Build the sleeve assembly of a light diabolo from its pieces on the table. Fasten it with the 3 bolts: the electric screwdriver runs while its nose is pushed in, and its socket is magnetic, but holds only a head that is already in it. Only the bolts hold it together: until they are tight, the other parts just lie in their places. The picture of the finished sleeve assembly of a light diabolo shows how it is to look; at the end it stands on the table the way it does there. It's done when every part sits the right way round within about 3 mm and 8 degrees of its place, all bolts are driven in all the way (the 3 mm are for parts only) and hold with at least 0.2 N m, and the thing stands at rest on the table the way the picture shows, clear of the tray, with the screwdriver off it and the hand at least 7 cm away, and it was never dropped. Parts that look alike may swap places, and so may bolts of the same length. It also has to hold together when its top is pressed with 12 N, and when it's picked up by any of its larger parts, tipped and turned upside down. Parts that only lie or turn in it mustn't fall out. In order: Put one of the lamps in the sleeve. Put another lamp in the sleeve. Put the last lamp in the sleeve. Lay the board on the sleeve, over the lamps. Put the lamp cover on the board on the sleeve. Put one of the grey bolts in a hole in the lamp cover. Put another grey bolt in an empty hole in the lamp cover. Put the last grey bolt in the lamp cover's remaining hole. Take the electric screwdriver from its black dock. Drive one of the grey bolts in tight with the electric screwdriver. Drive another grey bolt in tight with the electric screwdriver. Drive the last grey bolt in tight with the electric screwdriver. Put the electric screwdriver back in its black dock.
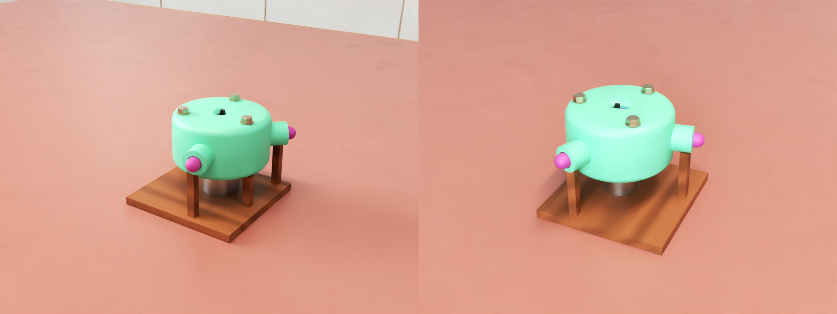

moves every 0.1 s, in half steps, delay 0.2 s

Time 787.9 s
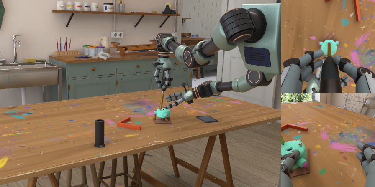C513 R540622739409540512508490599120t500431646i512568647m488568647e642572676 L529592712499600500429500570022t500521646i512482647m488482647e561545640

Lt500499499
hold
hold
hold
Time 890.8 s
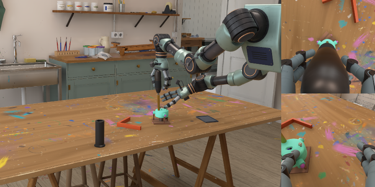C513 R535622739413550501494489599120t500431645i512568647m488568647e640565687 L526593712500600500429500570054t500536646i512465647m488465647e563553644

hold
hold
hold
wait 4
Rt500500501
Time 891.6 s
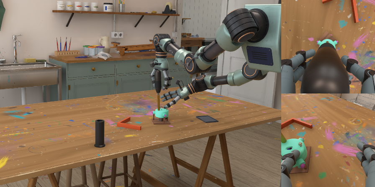C513 R535622739413550501494489599120t500431645i512568647m488568647e640565687 L526593712500600500429500570054t500536646i512465647m488465647e563553644

hold
hold
hold
Rt500500499
hold
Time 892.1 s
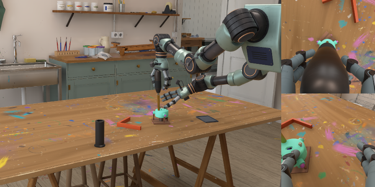C513 R535621739413550501494489599120t500431646i512568647m488568647e640565687 L526593712500600500429500570054t500536646i512465647m488465647e563553644

hold
hold
hold
hold
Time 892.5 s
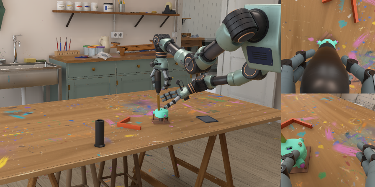C513 R535622739413550501494489599120t500431645i512568647m488568647e640565687 L526593712500600500429500570054t500536646i512465647m488465647e563553644

hold
hold
Rt500500501
hold
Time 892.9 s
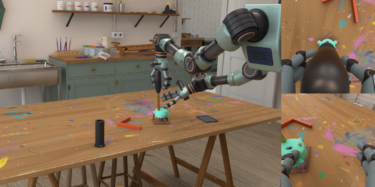C513 R535622739413550501494489599120t500431645i512568647m488568647e640565687 L526593712500600500429500570054t500536646i512465647m488465647e563553644

hold
hold
L499496496503500499500
L498496493
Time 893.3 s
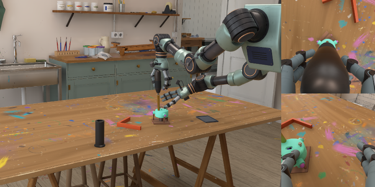C513 R535621739413550501494489599120t500431646i512568647m488568647e640565687 L526593712500600500429500570054t500536646i512465647m488465647e563553644

L496498492503500497500
L496498492503500497500
L495498492503500497500
Rt500501499 L495500492504500495500
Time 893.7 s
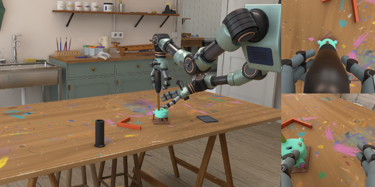C513 R535621739413550501494489599120t500431646i512568647m488568647e640565687 L525593711501600502429500570054t500536646i512465647m488465647e563554643

L495500490506500496500
L495500490506500496500
L495498490
L495498492503500497500
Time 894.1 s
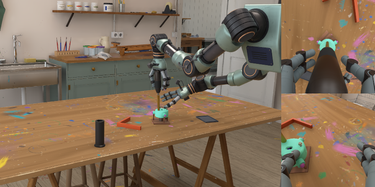C513 R535622739413550501494489599120t500431645i512568647m488568647e640565687 L524593710504600505429499570054t500536646i512465647m488465647e561556641

hold
Rt500500501
L501498498
hold
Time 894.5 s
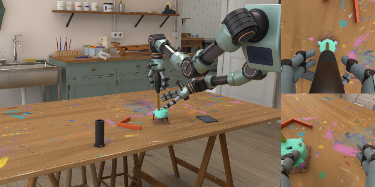C513 R535622739413550501494489599120t500431645i512568647m488568647e640565687 L523593709506600507429499570054t500536646i512465647m488465647e560557640

hold
hold
hold
hold
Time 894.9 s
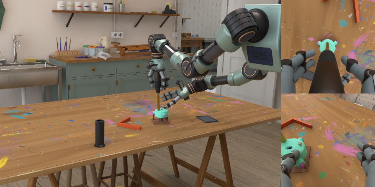C513 R535622739413550501494489599120t500431646i512568647m488568647e640565687 L523593709506600507429499570054t500536646i512465647m488465647e560557640

hold
hold
hold
hold
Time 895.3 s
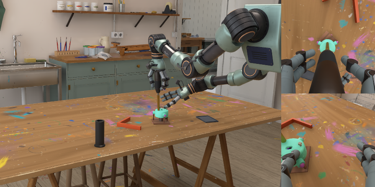C513 R535622739413550501494489599120t500431646i512568647m488568647e640565687 L523593709506600507429499570054t500536646i512465647m488465647e560557640

hold
hold
hold
hold
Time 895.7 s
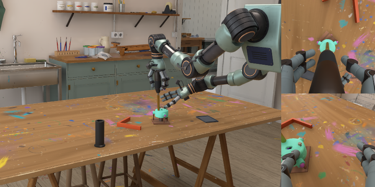C513 R535622739413550501494489599120t500431646i512568647m488568647e640565687 L523593709506600507429499570054t500536646i512465647m488465647e560557640

hold
hold
hold
hold
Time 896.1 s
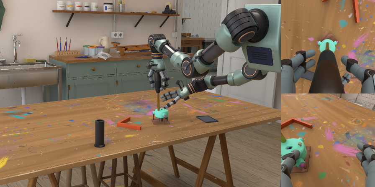C513 R535622739413550501494489599120t500431646i512568647m488568647e640565687 L523593709506600507429499570054t500536646i512465647m488465647e560557640

hold
Rt500500499
hold
hold
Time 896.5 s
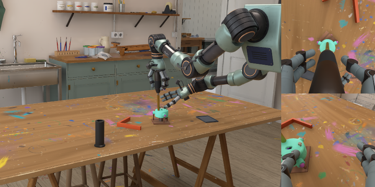C513 R535622739413550501494489599120t500431646i512568647m488568647e640565687 L523593709506600507429499570054t500536646i512465647m488465647e560557640

hold
hold
Rt500500501
hold
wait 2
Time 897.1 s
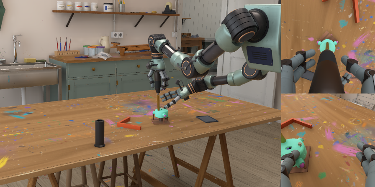C513 R535622739413550501494489599120t500431645i512568647m488568647e640565687 L523593709506600507429499570054t500536646i512465647m488465647e560557640

hold
hold
hold
hold
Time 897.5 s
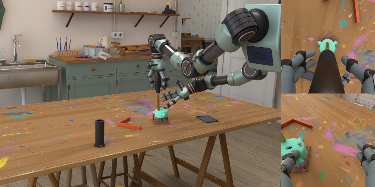C513 R535622739413550501494489599120t500431646i512568647m488568647e640565687 L523593709506600507429499570054t500536646i512465647m488465647e560557640

hold
hold
hold
hold
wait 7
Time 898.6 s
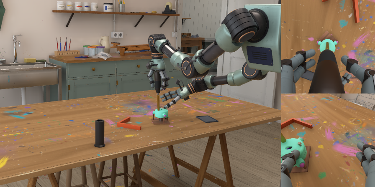C513 R535622739413550501494489599120t500431646i512568647m488568647e640565687 L523593709506600507429499570054t500536646i512465647m488465647e560557640

hold
hold
hold
hold
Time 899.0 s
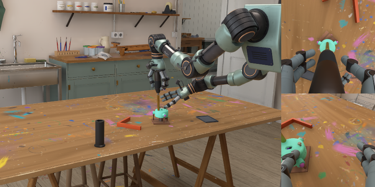C513 R535622739413550501494489599120t500431646i512568647m488568647e640565687 L523593709506600507429499570054t500536646i512465647m488465647e560557640

hold
hold
hold
hold
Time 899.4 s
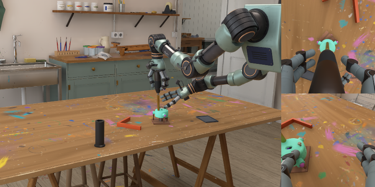C513 R535622739413550501494489599120t500431646i512568647m488568647e640565687 L523593709506600507429499570054t500536646i512465647m488465647e560557640

hold
hold
hold
hold
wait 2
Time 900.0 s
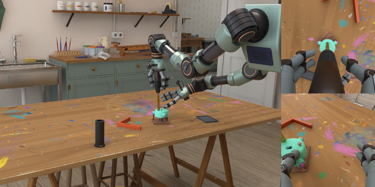C513 R535622739413550501494489599120t500431646i512568647m488568647e640565687 L523593709506600507429499570054t500536646i512465647m488465647e560557640

hold
hold
hold
hold
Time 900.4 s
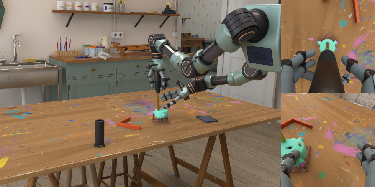C513 R535622739413550501494489599120t500431646i512568647m488568647e640565687 L523593709506600507429499570054t500536646i512465647m488465647e560557640

hold
hold
Rt500500499
hold
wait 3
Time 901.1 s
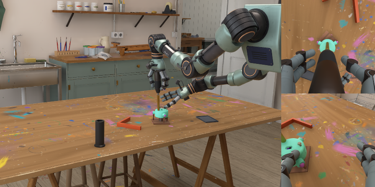C513 R535622739413550501494489599120t500431645i512568647m488568647e640565687 L523593709506600507429499570054t500536646i512465647m488465647e560557640

Rt500501501
hold
R503496497
hold
R501492496
R501486498
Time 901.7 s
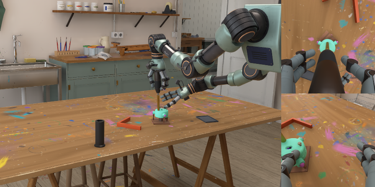C513 R535621739413550501494488599120t500431645i512568647m488568647e640566686 L523593709506600507429499570054t500536646i512465647m488465647e560557640

R501482498t500499500
R503482497
R504486495
R501488496
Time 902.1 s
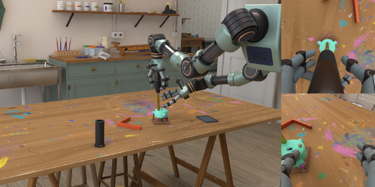C513 R535620739413550501494488599120t500431645i512568647m488568647e640567685 L523593709506600507429499570054t500536646i512465647m488465647e560557640

hold
R501496496
hold
hold
hold
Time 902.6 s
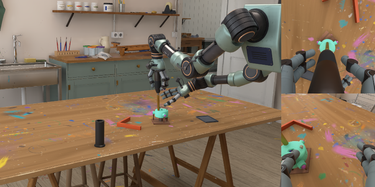C513 R535618739413550501494488599120t500431645i512568647m488568647e641568684 L523593709506600507429500570054t500536646i512465647m488465647e560557640

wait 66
Lt500501500i500499500m500499500
R503498497501500503500
R504498495501502504500 L499498496500498500500
R504500495500504506500 L500496494501492498500
R505498493498504510500 L500494494501482498500
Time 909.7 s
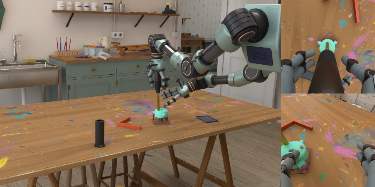C513 R535619738413549501495487599120t500431645i512568647m488568647e641568684 L523593709506600507429499570055t500537646i512465647m488465647e560557640

R505498493498504512500 L500496494499472497500
R507500494497504514500 L501498496497462497500
R506500496497506514500 L501498498497452497500
R507500494495506513500 L501496498497448497500
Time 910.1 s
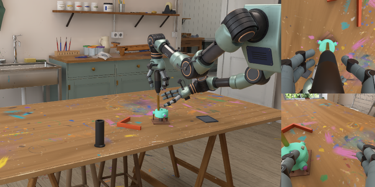C513 R535619738410543504498488599120t500431645i512568647m488568647e643570682 L522593708506600507419501558055t500537646i512465647m488465647e559557639

R505498493497506514500 L501496498497446497500
R504500495498504512500 L501496496497446497500
R506504496498504510500 L501498498497444497500
R506504496498504510500 L501500498497444497500
